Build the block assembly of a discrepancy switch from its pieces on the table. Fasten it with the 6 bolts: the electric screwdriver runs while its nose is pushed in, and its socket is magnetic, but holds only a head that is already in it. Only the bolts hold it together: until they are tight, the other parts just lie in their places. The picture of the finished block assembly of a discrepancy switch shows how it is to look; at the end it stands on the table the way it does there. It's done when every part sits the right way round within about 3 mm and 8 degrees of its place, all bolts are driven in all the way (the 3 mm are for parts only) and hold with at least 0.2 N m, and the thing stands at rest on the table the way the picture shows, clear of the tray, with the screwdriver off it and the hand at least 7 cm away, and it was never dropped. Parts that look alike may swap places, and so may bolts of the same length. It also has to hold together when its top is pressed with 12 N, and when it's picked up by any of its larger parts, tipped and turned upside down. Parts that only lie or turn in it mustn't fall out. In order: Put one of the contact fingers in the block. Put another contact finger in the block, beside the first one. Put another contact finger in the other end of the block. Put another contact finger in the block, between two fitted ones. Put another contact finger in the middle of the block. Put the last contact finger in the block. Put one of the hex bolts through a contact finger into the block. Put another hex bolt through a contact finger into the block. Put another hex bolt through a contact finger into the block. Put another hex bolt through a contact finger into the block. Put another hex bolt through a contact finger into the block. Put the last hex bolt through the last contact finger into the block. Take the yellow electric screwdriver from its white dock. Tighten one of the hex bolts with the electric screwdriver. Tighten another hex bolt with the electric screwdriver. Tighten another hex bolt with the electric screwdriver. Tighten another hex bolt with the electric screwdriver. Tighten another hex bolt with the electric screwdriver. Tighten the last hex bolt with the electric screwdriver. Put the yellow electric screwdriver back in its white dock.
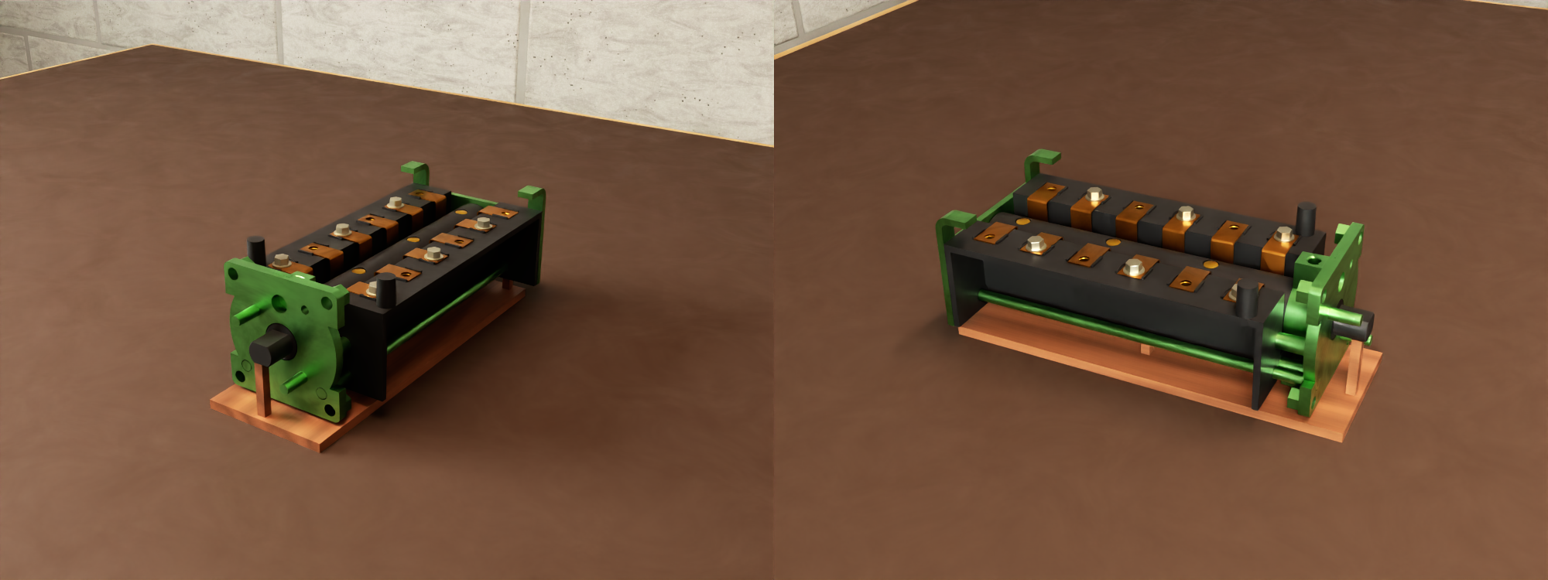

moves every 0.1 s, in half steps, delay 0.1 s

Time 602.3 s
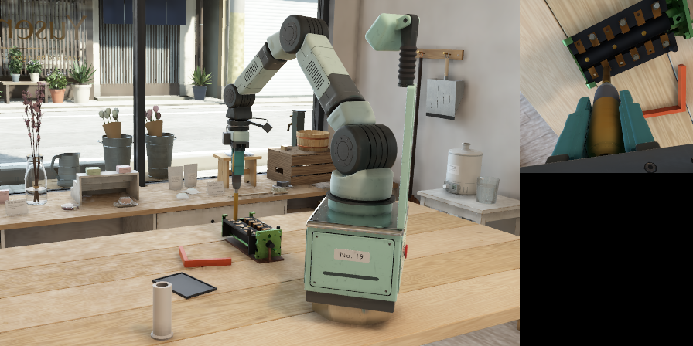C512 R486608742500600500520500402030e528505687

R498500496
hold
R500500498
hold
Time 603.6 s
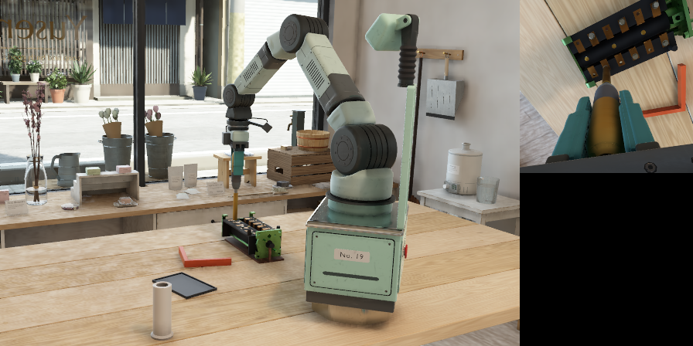C512 R486608741500600501520501402030e528505687

R504502500
hold
R500500502
R498500502
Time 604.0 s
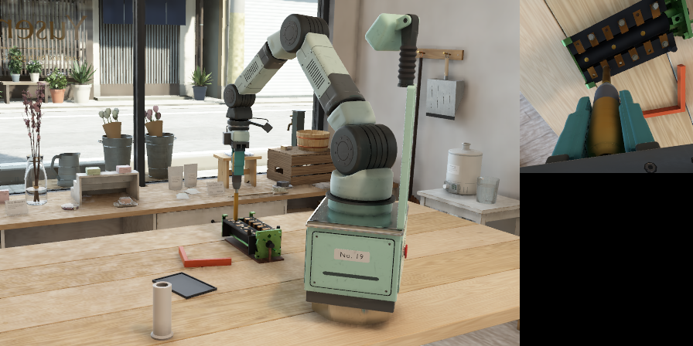C512 R486608742500600501520500402030e528505687

R496500502
R496500500
R496500498
R500500498
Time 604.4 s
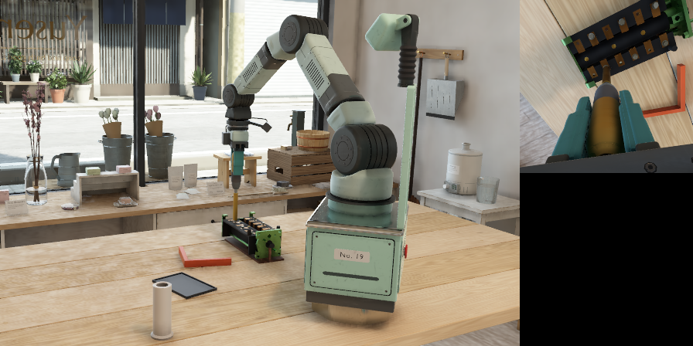C512 R486608742501600500520500402030e528505687

hold
hold
hold
hold
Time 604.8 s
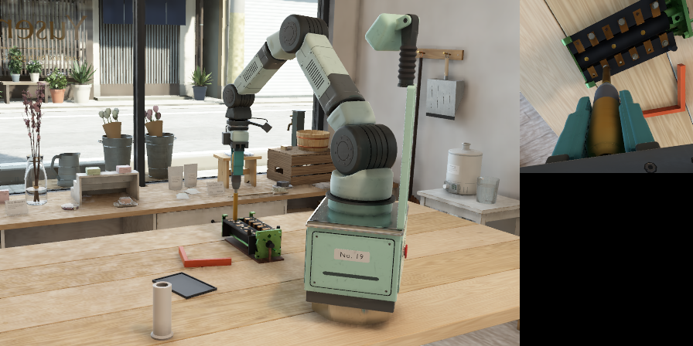C512 R486608742500600500520500402030e528505687

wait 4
R500492498
R500478498
R498468502
R490468502
R486482501
